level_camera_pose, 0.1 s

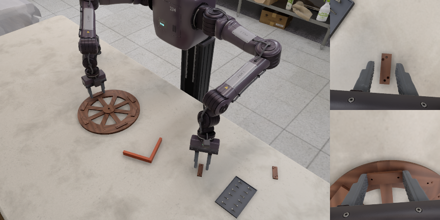R -365 950 1091, -1 100 1, 82 0 57, 58. L 139 942 633, -9 91 -40, -97 1 23, 35. Base. Camera 1739, -1 70 71, 100 1 0
R409737523499600501582500557058 L535736408491591460403501523035 B500500500

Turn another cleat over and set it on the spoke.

R409738523500600500582500557048 L534738408491591461403500523035
